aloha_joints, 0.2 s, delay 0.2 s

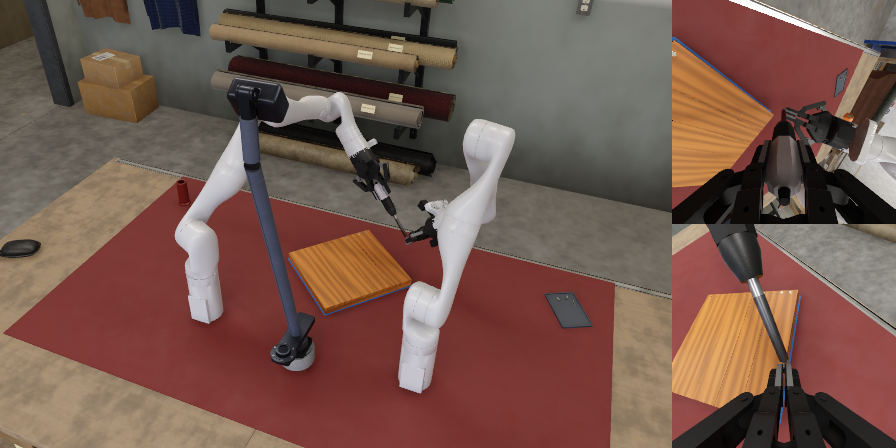R joints -13 33 -5 119 -66 45 117, 485 -188 894, 18 65 -73, 83 -51 -25, 2. L joints 26 42 12 69 -52 79 -5, 536 -57 1015, -22 -63 -74, 15 -77 62, 29. Camera -997 -499 2074, 74 29 -60, 37 -93 1
[0.448, 0.739, 0.217, 1.208, -0.902, 1.372, -0.087, 0.33, -0.223, 0.579, -0.080, 2.080, -1.145, 0.782, 2.051, 0.02]

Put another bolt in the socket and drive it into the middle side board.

[0.448, 0.738, 0.216, 1.211, -0.904, 1.369, -0.086, 0.17, -0.247, 0.568, -0.126, 2.093, -1.150, 0.728, 2.305, 0.00]
